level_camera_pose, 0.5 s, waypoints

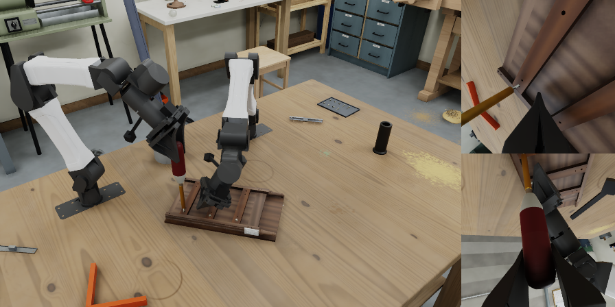R -142 561 796, 68 71 -20, 28 0 96, 35. L -102 747 809, -53 81 -27, 82 56 7, 0. Camera 782, -1 58 82, 100 2 0
R465640449568571480528500596035 L475687452447581473582556507000

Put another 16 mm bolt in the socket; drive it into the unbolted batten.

R464641449568571480528500596030
